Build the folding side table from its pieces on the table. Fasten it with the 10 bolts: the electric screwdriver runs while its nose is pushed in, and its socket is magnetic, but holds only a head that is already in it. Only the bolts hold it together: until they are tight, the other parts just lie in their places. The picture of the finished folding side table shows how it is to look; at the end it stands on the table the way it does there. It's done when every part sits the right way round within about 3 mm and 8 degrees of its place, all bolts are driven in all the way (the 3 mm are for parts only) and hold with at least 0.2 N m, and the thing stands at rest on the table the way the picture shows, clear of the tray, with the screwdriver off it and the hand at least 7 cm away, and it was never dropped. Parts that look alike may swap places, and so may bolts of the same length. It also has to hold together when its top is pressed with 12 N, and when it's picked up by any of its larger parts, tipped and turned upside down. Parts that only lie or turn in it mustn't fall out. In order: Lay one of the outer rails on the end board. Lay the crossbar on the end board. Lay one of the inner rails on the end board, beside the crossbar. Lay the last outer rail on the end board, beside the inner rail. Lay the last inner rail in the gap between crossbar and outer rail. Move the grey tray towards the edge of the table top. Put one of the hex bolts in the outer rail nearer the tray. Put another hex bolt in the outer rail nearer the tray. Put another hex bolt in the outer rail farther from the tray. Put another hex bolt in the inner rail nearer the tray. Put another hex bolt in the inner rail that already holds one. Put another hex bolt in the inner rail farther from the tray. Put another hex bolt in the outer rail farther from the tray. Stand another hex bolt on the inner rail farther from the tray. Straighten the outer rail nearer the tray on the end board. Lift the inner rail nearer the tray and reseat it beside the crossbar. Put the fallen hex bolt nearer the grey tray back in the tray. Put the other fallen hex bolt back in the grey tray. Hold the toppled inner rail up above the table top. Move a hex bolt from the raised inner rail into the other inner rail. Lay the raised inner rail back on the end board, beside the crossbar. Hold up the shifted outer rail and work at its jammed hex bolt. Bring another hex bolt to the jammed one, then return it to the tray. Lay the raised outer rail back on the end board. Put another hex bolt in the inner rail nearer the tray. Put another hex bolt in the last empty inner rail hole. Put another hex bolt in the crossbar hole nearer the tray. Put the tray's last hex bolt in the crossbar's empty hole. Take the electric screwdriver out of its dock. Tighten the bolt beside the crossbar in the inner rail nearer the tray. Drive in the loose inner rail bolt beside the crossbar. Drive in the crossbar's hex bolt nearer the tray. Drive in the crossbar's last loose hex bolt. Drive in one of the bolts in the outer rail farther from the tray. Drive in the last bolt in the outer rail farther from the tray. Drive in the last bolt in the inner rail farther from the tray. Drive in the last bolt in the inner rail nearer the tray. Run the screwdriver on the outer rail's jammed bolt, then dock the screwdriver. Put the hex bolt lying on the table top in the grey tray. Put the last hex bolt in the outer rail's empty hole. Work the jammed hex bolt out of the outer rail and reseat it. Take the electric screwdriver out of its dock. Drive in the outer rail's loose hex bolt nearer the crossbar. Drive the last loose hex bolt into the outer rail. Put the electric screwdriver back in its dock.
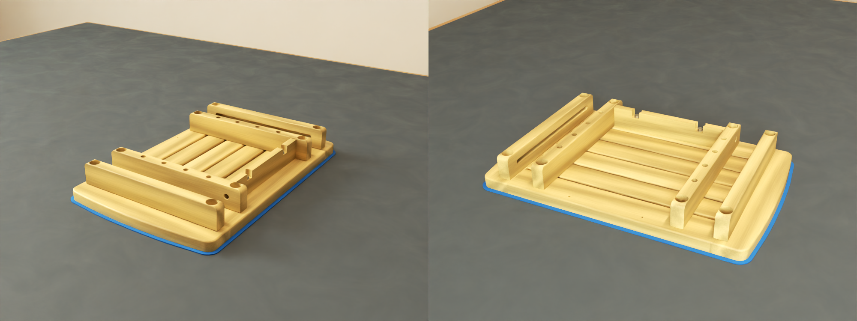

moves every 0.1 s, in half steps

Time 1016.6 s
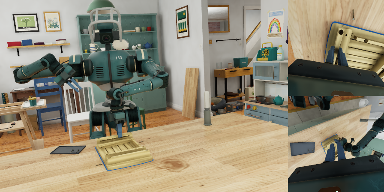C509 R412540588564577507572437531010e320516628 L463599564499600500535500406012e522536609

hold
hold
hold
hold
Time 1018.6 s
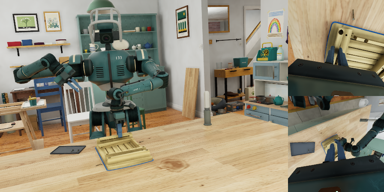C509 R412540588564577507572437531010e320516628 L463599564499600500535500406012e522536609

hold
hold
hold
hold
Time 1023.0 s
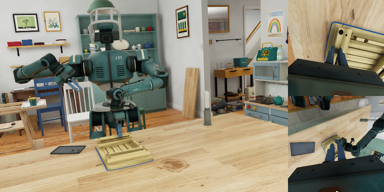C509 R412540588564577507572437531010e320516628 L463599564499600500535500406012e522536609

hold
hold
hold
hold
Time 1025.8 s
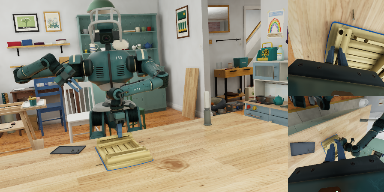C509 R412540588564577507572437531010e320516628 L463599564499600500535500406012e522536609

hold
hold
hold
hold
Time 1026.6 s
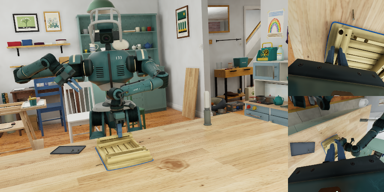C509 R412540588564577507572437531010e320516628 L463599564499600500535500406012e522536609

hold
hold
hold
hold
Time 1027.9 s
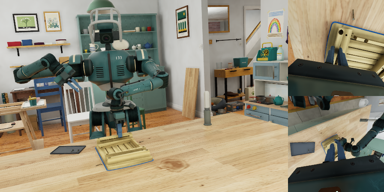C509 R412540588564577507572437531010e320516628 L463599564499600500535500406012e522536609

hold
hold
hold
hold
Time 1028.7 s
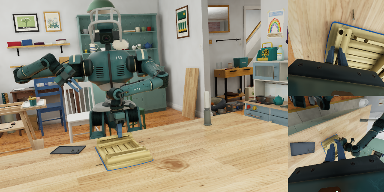C509 R412540588564577507572437531010e320516628 L463599564499600500535500406012e522536609

hold
hold
hold
hold
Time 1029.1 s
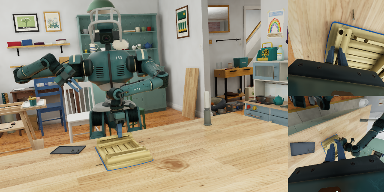C509 R412540588564577507572437531010e320516628 L463599564499600500535500406012e522536609

hold
hold
hold
L500502500
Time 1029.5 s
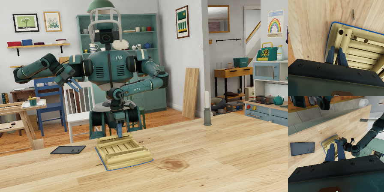C509 R412540588564577507572437531010e320516628 L463599564499600500535500406012e522536609

hold
L499504502
L499506502
L500506500
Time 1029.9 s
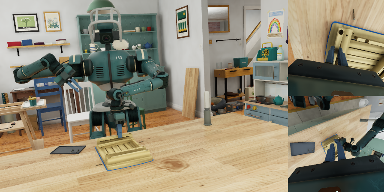C509 R412540588564577507572437531010e320516628 L462599564499600500535500406012e522537610

L500504500
L502504501
L502506501
hold
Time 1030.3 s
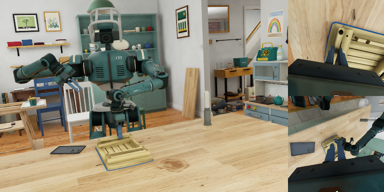C509 R412540588564577507572437531010e320516628 L463601565499600500535501406012e522537610

L500504500
L498506499
L500508500
L499508502
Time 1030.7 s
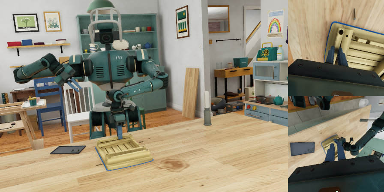C509 R413539588564577507572437531010e320516628 L463601564499600500535500406012e522537610

hold
L500500500500500500500
hold
hold
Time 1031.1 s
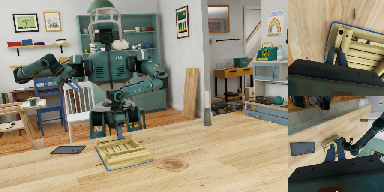C509 R412540588564577507572437531010e320516628 L463601564499600500535500406012e522537610

hold
hold
hold
hold
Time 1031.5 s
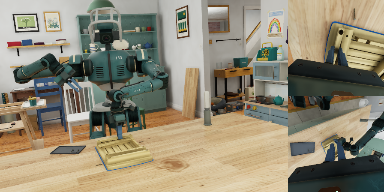C509 R412540588564577507572437531010e320516628 L463601564499600500535500406012e522537610

hold
hold
hold
L500500500500500500515
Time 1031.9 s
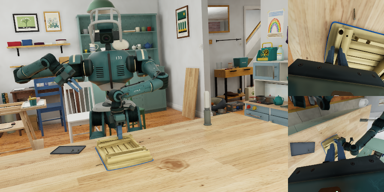C509 R412540588564577507572437531010e320516628 L463601564499600500535500406012e522537610

L499500502500500500511
hold
hold
hold
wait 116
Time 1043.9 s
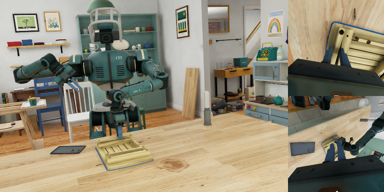C509 R412540588564577507572437531010e320516628 L462601565499600500535500406023e522538610

L501488498
L500474497
L486466485500496500500
L471466473500494500510
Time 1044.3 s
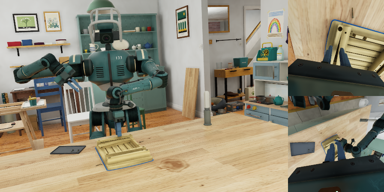C509 R413539588564577507572437531010e320516628 L461596562499600500536500407023e521536609

L457474460500490500500
L449486451500486500500
L448498450499488502500
L454504455497492500500
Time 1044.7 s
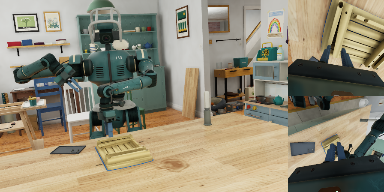C509 R412540588564577507572437531010e320516628 L450593552499600500544501410033e506533606

L465506466
L477508477
L488506486
L496504495
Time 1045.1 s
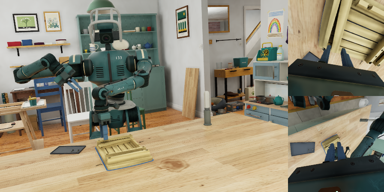C509 R412540588564577507572437531010e320516628 L446595548499600499545500411033e495532605

hold
L500500500500498500500
L500500500
hold
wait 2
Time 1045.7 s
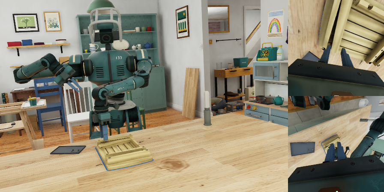C509 R412540588564577507572437531010e320516628 L446595548499600499545500411033e495532605

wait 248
L500504500500502500500
L500510500
L498512499500502500500
L498510499
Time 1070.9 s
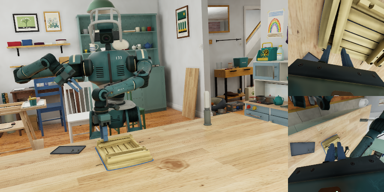C509 R412540588564577507572437531010e320516628 L446596548499600499544500410033e494533606

L500510500
L502512501
L500512503
L499512502
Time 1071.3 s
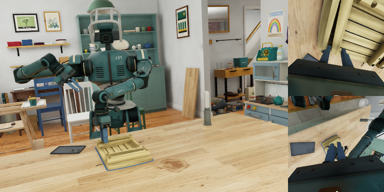C509 R412540588564577507572437531010e320516628 L446598548499600499544500410033e494534606

L500512500
L501510498
L500510500
L498510499
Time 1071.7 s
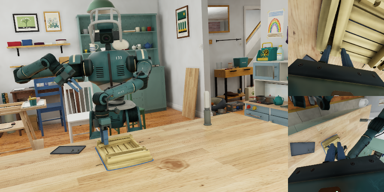C509 R412540588564577507572437531010e320516628 L446601548499600499544500410033e493535606

L498510499
L500508500
L500508500
L500508500
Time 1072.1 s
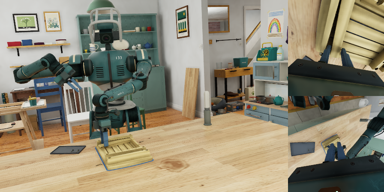C509 R412540588564577507572437531010e320516628 L446603548499600499544500410033e492536607

L499506502
hold
hold
hold
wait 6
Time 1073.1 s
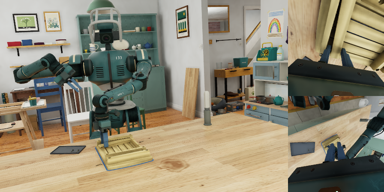C509 R412540588564577507572437531010e320516628 L446604548499600499544500410033e492536607

L500502500500500500467
hold
L500500500
hold
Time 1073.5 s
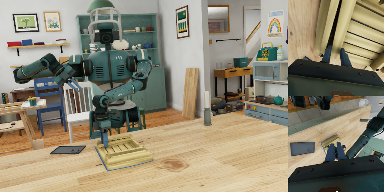C509 R412540588564577507572437531010e320516628 L446604548499600499544500410027e492536607

hold
hold
hold
hold
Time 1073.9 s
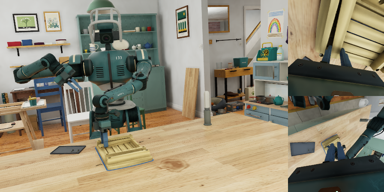C509 R412540588564577507572437531010e320516628 L446604548499600499544500410027e492536607

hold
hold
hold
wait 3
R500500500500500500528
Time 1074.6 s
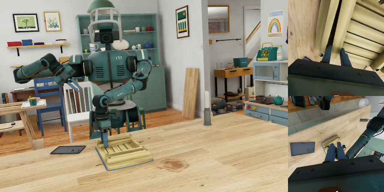C509 R412540588564577507572437531010e320516628 L446604548499600499544500410027e492536607

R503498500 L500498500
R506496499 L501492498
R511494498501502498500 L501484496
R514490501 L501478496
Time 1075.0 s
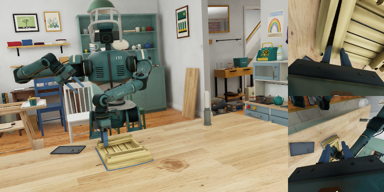C509 R414539588564576507572437530038e320516627 L446602548499600499544500410027e492536607

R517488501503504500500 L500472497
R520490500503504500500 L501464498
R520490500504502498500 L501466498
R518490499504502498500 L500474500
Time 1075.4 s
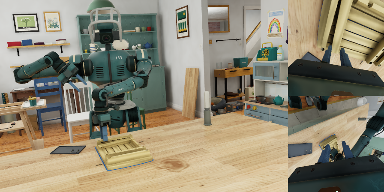C509 R418537588565576507572436527038e322516624 L446595547499600499544500410022e494533606

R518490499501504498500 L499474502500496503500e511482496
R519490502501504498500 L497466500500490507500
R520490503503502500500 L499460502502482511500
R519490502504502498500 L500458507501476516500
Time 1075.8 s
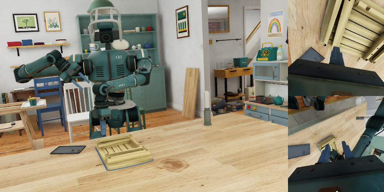C509 R421535588566575507572435524038e324515621 L446589547495600499549501413000e497530605

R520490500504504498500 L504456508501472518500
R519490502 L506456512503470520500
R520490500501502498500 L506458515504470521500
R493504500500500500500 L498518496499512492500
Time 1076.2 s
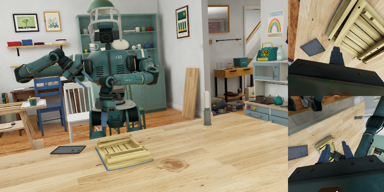C509 R425532588567574507572434522038e327514618 L446580549482598497565510425000e509530605

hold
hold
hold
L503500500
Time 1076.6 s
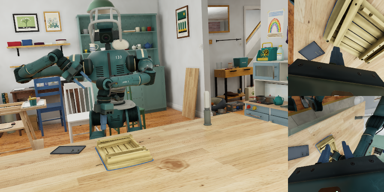C509 R424533588566574507572434522038e325515619 L446583549487599498560506420000e504530605

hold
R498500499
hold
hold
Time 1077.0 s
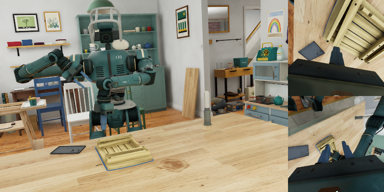C509 R424533588566574507572434522038e326515619 L446583548488599498560506420000e504530605

hold
hold
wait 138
L504514501500506497534
L513538500500516490500
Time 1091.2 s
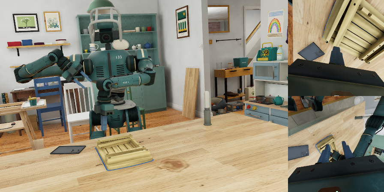C509 R424533588566574507572434522038e326515619 L447585549489599498557504418003e503530605

L516554499501522486500
L513552502501522486500
L510536503500516490500
L504516501499508494500
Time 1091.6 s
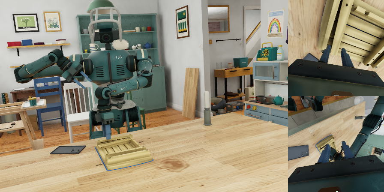C509 R424533588566574507572434522038e326515619 L449594549498600500546501411034e499533606

hold
hold
hold
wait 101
L500504500
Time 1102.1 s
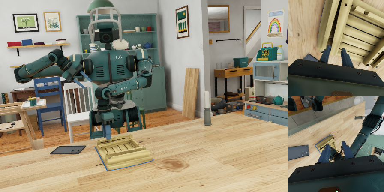C509 R424533588566574507572434522038e326515619 L449595549499600499545500411034e499533606

L500510500
L502512501
L502510501
L500510500
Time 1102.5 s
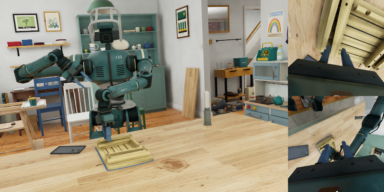C509 R424533588566574507572434522038e326515619 L450597549499600499545500411034e499534606

L500512500
L500512500
L500512500
L500512500
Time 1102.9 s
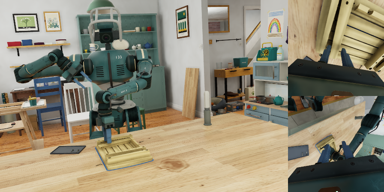C509 R424533588566574507572434522038e326515619 L450599549499600499545500411034e498535606

L500512500
L500512500
L499510502
L500508500
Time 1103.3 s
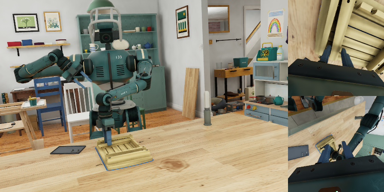C509 R424533588566574507572434522038e326515619 L449602549498600499545500411034e497536607

L500508500
L500508500
L500506500
L500504500
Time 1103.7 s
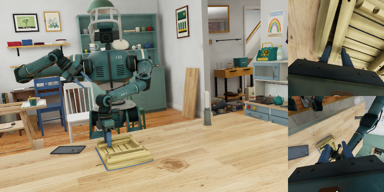C509 R424533588566574507572434522038e326515619 L450603549499600499545500411034e497537607

hold
L500502500
hold
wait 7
L501500498500498500500
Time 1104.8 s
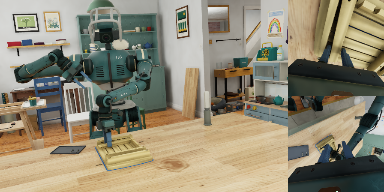C509 R424533588566574507572434522038e326515619 L450604549499600499545500411034e497537607

L502500494500496500500
L502500491500492500500
L504500491500490500500
L506500492500490500500
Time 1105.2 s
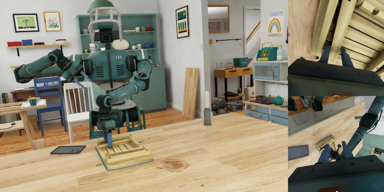C509 R424533588566574507572434522038e326515619 L450604547499600499551500414034e495537607

L506502492500488500500
L504502491500488500500
L506500489500490500500
L506500489500490500500
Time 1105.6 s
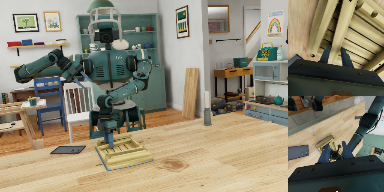C509 R424533588566574507572434522038e326515619 L452604545499600499557500418034e494536607

L506500492500492500500
L504500495500494500500
hold
hold
